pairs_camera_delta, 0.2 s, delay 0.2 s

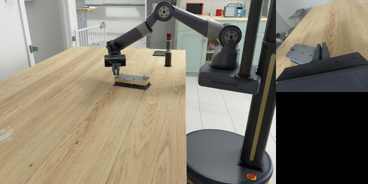R -110 -99 1198, 12 70 -71, -99 5 -12, 6. Base. Camera 429, 0 -93 -38

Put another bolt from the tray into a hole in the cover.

position x=+0 y=+3 z=+1 rotation rx=+0.0 ry=+0.1 rz=+0.1 grip=-2 | base forward=+0 left=+0 turn_left=+0.0
